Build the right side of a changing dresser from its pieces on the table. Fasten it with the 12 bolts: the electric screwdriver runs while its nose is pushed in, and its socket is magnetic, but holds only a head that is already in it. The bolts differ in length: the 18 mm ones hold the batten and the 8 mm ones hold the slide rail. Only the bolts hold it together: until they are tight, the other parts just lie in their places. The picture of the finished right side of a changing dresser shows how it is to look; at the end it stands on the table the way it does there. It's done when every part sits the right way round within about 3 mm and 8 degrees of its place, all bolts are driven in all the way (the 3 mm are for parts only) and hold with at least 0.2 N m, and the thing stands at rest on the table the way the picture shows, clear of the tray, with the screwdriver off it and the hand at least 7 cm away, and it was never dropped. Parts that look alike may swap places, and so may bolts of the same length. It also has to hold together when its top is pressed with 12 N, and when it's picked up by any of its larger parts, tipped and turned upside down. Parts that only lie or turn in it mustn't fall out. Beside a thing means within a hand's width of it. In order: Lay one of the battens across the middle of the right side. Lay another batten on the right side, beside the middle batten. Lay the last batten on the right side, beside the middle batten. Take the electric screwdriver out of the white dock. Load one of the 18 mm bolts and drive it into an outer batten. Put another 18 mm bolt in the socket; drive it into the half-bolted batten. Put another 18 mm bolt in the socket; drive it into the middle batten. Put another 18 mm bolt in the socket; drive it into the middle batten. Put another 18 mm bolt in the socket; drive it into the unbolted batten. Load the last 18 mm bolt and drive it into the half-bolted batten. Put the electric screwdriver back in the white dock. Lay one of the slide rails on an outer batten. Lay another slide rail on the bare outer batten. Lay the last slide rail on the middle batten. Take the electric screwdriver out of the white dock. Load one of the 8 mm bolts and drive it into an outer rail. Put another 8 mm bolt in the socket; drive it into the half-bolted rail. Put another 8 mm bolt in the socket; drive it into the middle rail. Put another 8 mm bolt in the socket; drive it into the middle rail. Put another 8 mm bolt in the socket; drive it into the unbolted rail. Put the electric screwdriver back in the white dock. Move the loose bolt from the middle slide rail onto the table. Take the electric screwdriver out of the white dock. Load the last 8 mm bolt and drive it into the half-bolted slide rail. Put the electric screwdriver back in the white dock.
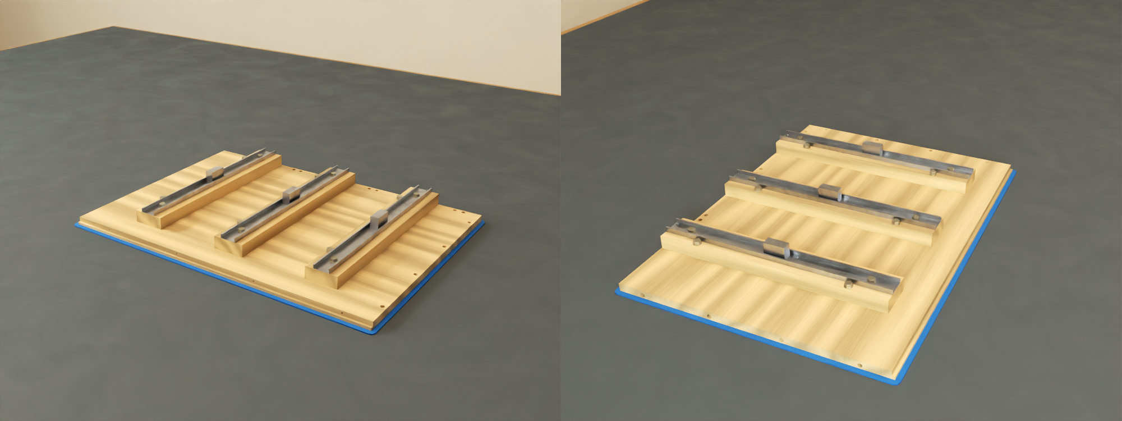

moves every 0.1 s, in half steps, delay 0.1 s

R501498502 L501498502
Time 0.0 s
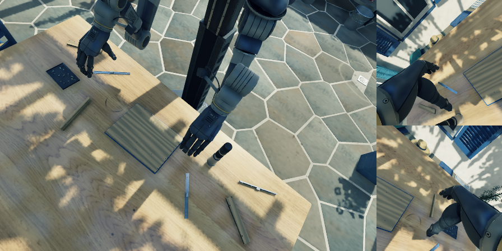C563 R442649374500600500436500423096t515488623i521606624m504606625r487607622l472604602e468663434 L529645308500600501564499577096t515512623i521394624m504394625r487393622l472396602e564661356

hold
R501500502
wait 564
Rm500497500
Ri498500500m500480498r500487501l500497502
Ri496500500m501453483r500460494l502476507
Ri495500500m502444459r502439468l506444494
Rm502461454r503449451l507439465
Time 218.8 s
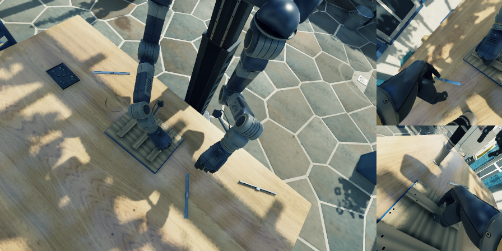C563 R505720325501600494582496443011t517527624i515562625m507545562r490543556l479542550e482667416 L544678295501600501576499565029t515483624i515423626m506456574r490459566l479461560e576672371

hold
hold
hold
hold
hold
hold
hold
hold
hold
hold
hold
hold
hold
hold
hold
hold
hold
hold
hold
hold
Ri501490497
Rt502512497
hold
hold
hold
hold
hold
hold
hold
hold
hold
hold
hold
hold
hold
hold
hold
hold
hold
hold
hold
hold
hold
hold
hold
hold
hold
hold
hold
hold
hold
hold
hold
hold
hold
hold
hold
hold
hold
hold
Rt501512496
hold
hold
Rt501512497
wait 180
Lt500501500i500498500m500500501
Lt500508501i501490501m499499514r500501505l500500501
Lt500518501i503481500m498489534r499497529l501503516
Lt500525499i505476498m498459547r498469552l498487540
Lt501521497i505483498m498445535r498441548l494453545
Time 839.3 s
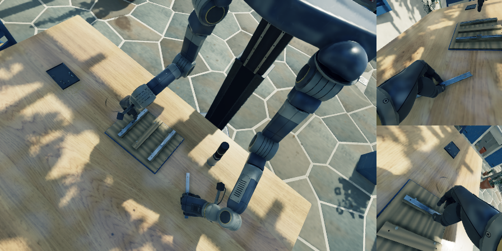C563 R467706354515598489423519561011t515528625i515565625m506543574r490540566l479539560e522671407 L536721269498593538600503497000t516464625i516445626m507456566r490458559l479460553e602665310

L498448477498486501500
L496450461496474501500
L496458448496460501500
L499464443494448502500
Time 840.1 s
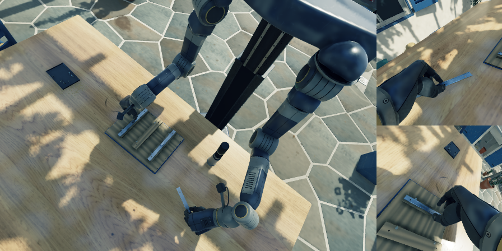C563 R467706354515598489423519561011t515528625i515565625m506543574r490540566l479539560e522671407 L534702251478594525586506550000t516464625i516445626m507456566r490458559l479460553e604667317

L515442476492436503500
L517440481494438502500
L517438489494438502500
L520438497492436501500
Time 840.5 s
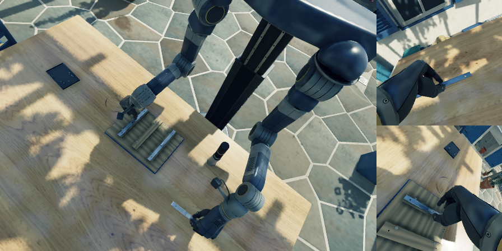C563 R467706354515598489423519561011t515528625i515565625m506543574r490540566l479539560e522671407 L537689244469595507553511584000t516464625i516445626m507456566r490458559l479460553e606670325

L520438503492436501500
L522438509494436502500
L524442515494436502500
L525444521492438503500
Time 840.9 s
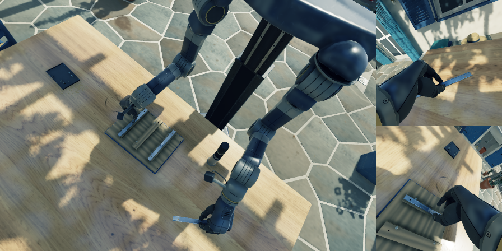C563 R467706354515598489423519561011t515528625i515565625m506543574r490540566l479539560e522671407 L542675243469594486507517598000t516464625i516445626m507456566r490458559l479460553e606670328

L524448530492438503500
L524454538494436500500
L526460544496436499500
L527468550496440501500
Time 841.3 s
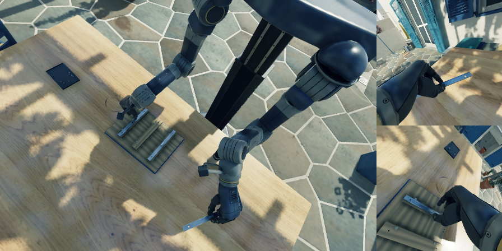C563 R467706354515598489423519561011t515528625i515565625m506543574r490540566l479539560e522671407 L547664249478592467460523589000t516464625i516445626m507456566r490458559l479460553e600669327

L527476556496446501500
L525482557497452499500
L519490546499468498500e474494510
L513496531500482500500e479498525
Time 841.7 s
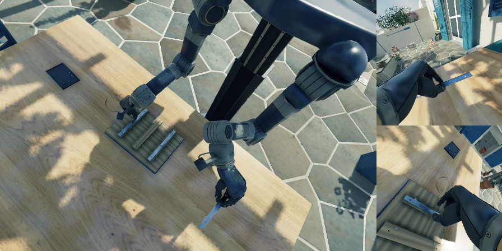C563 R467706354515598489423519561011t515528625i515565625m506543574r490540566l479539560e522671407 L554657260492590456427525564000t516464625i516445626m507456566r490458559l479460553e593667326

L508500516502492499500
hold
hold
hold
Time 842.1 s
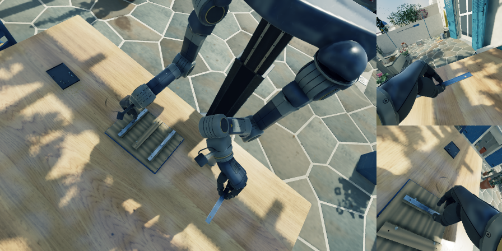C563 R467706354515598489423519561011t515528625i515565625m506543574r490540566l479539560e522671407 L555657264496589455422525558000t516464625i516445626m507456566r490458559l479460553e591667329

hold
B500497500
B500490500
B500481500
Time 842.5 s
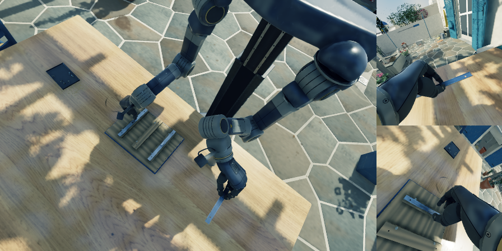C563 R467706354515598489423519561011t515528625i515565625m506543574r490540566l479539560e522671407 L555657264496590456422525558000t516464625i516445626m507456566r490458559l479460553e590667329

L496498506 B500472500
B500464500
B500457500
B500450500
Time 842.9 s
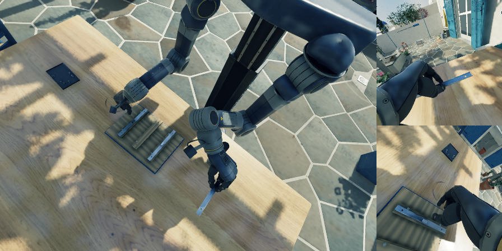C563 R458706361515598489423518561011t515528625i515565625m506543574r490540566l479539560e513671415 L546657271496590456422525558000t516464625i516445626m507456566r490458559l479460553e581667336

B500445501
B500441501
B499438500
B499436500
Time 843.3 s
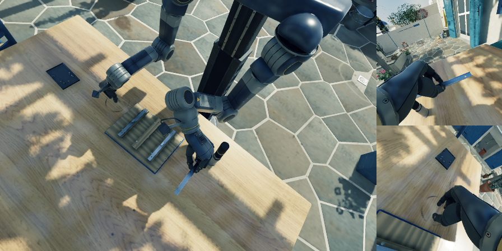C563 R439706377515598489423519561011t515528625i515565625m506543574r490540566l479539560e495671430 L528657286496590456422525558000t516464625i516445626m507456566r490458559l479460553e563667352

B500436500
B500437500
B500439500
B500442501
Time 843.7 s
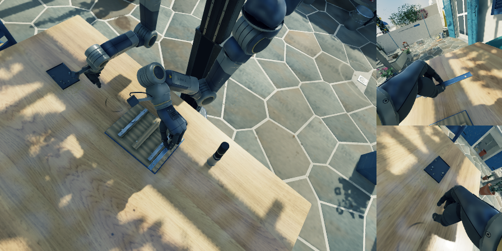C563 R417706396515598488423519561011t515528625i515565625m506543574r490540566l479539560e473671449 L506657305496590456422525558000t516464625i516445626m507456566r490458559l479460553e541667370

B500447501
B500452500
B500459500
B500466500
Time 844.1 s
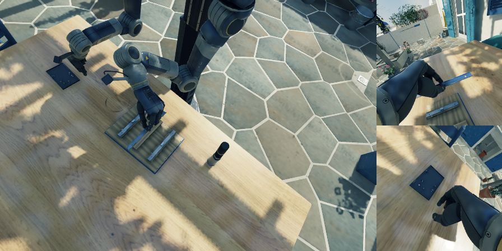C563 R399706411515598488423519561011t515528625i515565625m506543574r490540566l479539560e454671464 L487657321496590456422525558000t516464625i516445626m507456566r490458559l479460553e523667386

B499474500
B499483500
B500492500
hold
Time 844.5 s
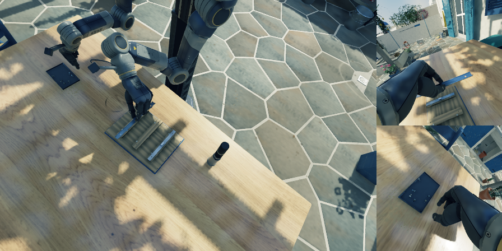C563 R389706419515598488423519560011t515528625i515565625m506543574r490540566l479539560e445671472 L478657329496590456422525558000t516464625i516445626m507456566r490458559l479460553e514667394

hold
hold
hold
hold
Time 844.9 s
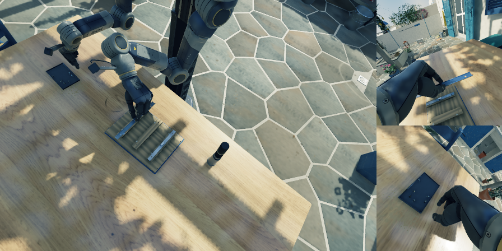C563 R390706418515598489423519560011t515528625i515565625m506543574r490540566l479539560e445671472 L478657328496590456422525558000t516464625i516445626m507456566r490458559l479460553e513667394

hold
hold
hold
hold
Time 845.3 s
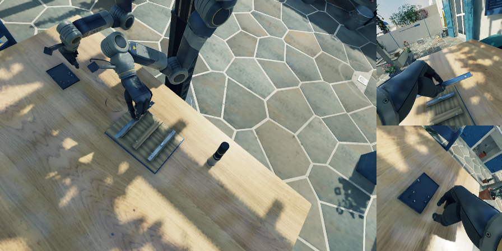C563 R389706419515598489423519561011t515528625i515565625m506543574r490540566l479539560e445671472 L478657329496590456422525558000t516464625i516445626m507456566r490458559l479460553e513667394

hold
hold
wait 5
L504498501
L512496493
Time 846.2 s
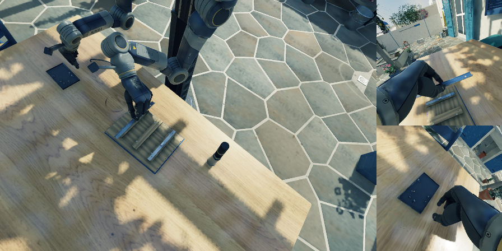C563 R389706419515598489423519561011t515528625i515565625m506543574r490540566l479539560e445671472 L478657329496590456422525558000t516464625i516445626m507456566r490458559l479460553e513667394

L528492483e505502507
L547490470
L562490460
L575492454
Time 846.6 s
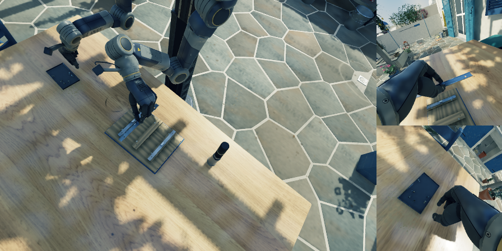C563 R389706419515598489423519561011t515528625i515565625m506543574r490540566l479539560e445671472 L484656325496590456422525558000t516464625i516445626m507456566r490458559l479460553e515668395

L580496452
L583506453
L582518456
L578532463
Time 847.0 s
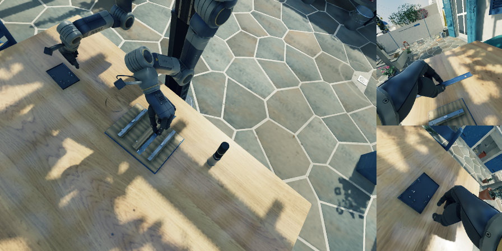C563 R389706419515598489423519561011t515528625i515565625m506543574r490540566l479539560e445671472 L498655315496590456422525558000t516464625i516445626m507456566r490458559l479460553e521669395

L570548475
L554564489
L535576502
L511582519
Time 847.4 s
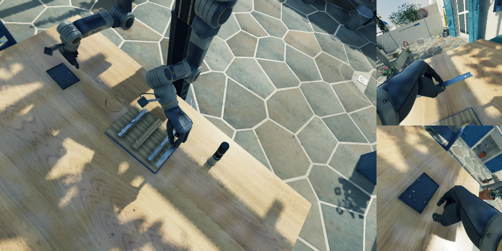C563 R390706419515598489423519561011t515528625i515565625m506543574r490540566l479539560e445671472 L516666308496590456422525558000t516464625i516445626m507456566r490458559l479460553e531671401

L491582535
L474578546
L463572550
L453564553
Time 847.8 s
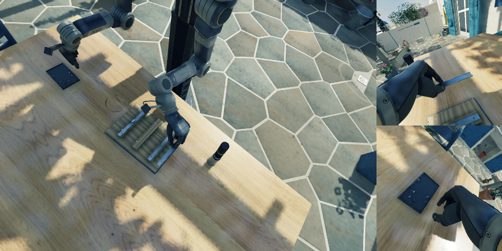C563 R390706419515598489423519561011t515528625i515565625m506543574r490540566l479539560e445671472 L514684314496590456422525558000t516464625i516445626m507456566r490458559l479460553e542671410

L448558555
L442552557
L440544558
L438538557
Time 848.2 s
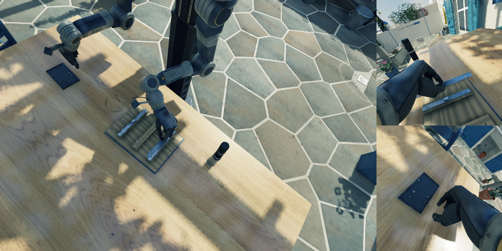C563 R389706419515598489423519561011t515528625i515565625m506543574r490540566l479539560e445671472 L505697324496590456422525558000t516464625i516445626m507456566r490458559l479460553e546671411

L438536552
L448536544
L464536534
L482534519i501506498
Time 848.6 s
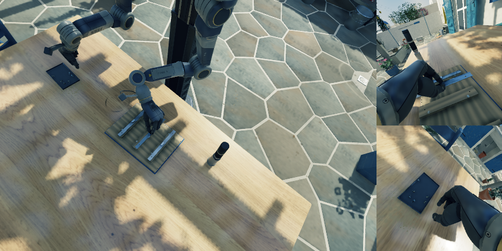C563 R389706419515598489423519561011t515528625i515565625m506543574r490540566l479539560e445671472 L489706337496589455422525557000t516464625i516445626m507456566r490458559l479460553e542671407

L492530507
L499522503
L501512502
hold
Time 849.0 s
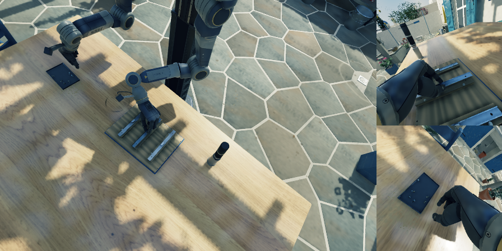C563 R389706419515598489423519561011t515528625i515565625m506543574r490540566l479539560e445671472 L486713340496590456422525558000t516464625i516445626m507456566r490458559l479460553e540672406

hold
hold
hold
L503500501
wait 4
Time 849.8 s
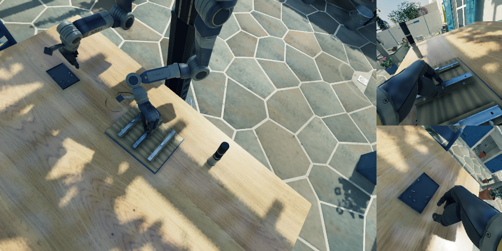C563 R389706419515598489423519561011t515528625i515565625m506543574r490540566l479539560e445671472 L487714340496590456422525558000t516464625i516445626m507456566r490458559l479460553e540672406

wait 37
L500502500
L503506501497500499500
L503508503
L503510503497500497500
L503508501
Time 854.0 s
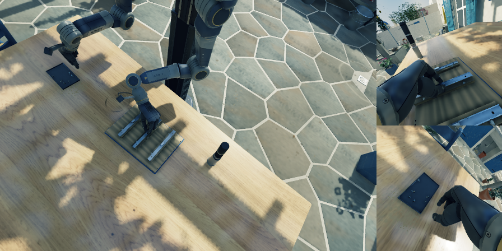C563 R389706419515598489423519561011t515528625i515565625m506543574r490540566l479539560e445671472 L487715340497589455422526558000t516464625i516445626m507456566r490458559l479460553e540672406

L501506502
L499504503
L497500503
Li501507498
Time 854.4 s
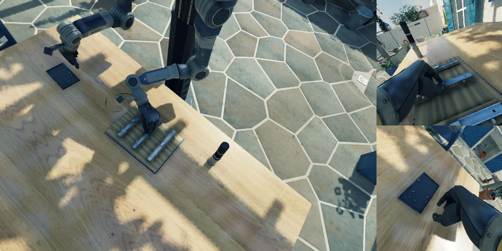C563 R389706419515598489423519561011t515528625i515565625m506543574r490540566l479539560e445671472 L487717340498589454423527557000t516463625i516445626m507456566r490458559l479460553e539672405

L499500504
Lt500497499i500504499
Lt500501500i500501500
Lt500502500i500499500
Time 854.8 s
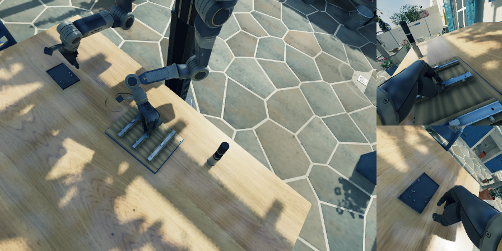C563 R389706419515598489423519561011t515528625i515565625m506543574r490540566l479539560e445671472 L486717341498589454423527557000t516463624i516444626m507456566r490458559l479460553e539672405

Lt500503500i500498499
Lt500505500i500497499
Lt500509500i499491499m500500502r500500502l500500502
Lt499511500i499491499m500499503r500501504l500501504
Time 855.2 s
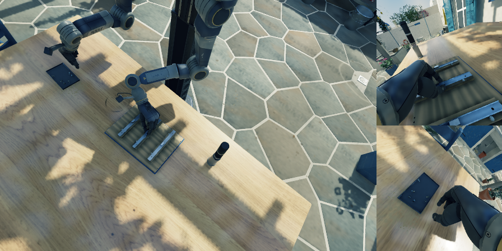C563 R389706419515598489423519561011t515528625i515565625m506543574r490540566l479539560e445671472 L486717341498589454423527557001t517465624i516442626m507456566r490458559l479460553e539672405

Lt498511500i499494500m500501505r500501505
Lt499502500m500500505r500501504l500501504
Lt499498500m500501505r500500503
Lt500496500i500501500r500500502
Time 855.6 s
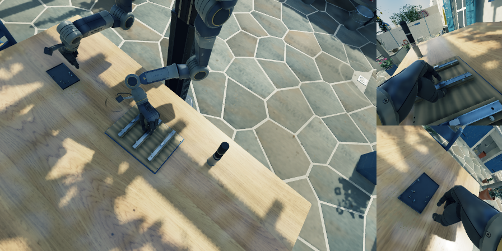C563 R389706419515598489423519561011t515528625i515565625m506543574r490540566l479539560e445671472 L486717341498589454423527557016t515475624i515434625m507456570r490459563l479461557e539672405

L502498499
L502496499
L502494499
L504496501
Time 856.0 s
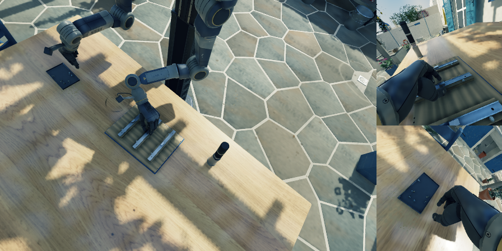C563 R389706419515598489423519561011t515528625i515565625m506543574r490540566l479539560e445671472 L486717341498589454423527557011t515472624i515434626m507457574r490459566l479461559e539672405

hold
L503498501
hold
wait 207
L500494500
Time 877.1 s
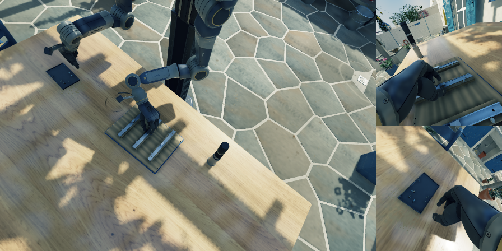C563 R389706419515598489423519561011t515528625i515565625m506543574r490540566l479539560e445671472 L486716341498589454423527557011t515472624i515434626m507457574r490459566l479461559e539672405

L500486500
L503472501
L503458501
L503458501
